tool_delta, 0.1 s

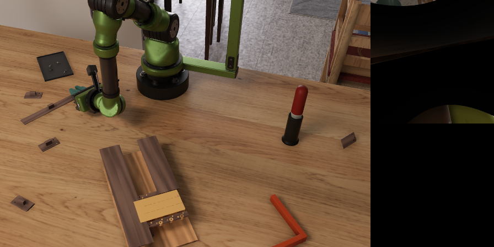R -335 832 1046, -64 34 69, -74 -1 -68, 10. Camera 856, 0 68 74, 100 -1 0

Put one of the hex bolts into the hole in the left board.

R500500500500500500511
